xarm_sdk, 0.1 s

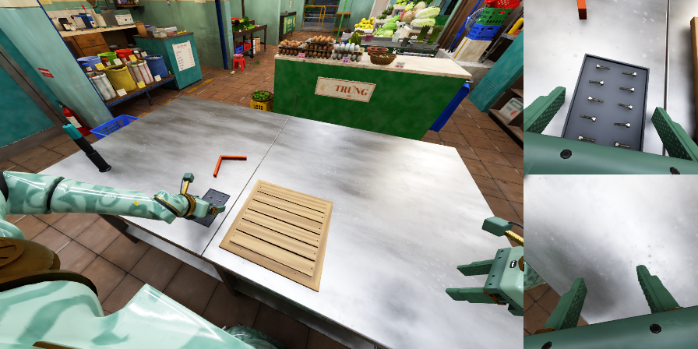R 420 -325 132, 10 18 -98, 87 -50 0, 64. L 433 362 20, 64 0 -77, 0 -100 0, 110. Base. Head 23 46. Camera 162 32 561, 64 27 -72, 39 -92 0
right.set_servo_cartesian([420.2, -324.7, 132.5, -179.9, -12.1, 60.2])
right.set_gripper_position(497)
left.set_servo_cartesian([432.7, 362.2, 20.1, -179.8, -39.8, -0.2])
left.set_gripper_position(848)
base.move(0.0, 0.0, 0.0)
head.move(23.1, 45.6)

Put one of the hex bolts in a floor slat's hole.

right.set_servo_cartesian([420.2, -324.8, 132.7, -179.9, -12.1, 60.2])
left.set_servo_cartesian([434.3, 361.7, 40.7, -179.8, -39.8, -0.2])
base.move(0.0, -0.1, 0.0)
head.move(23.3, 45.6)
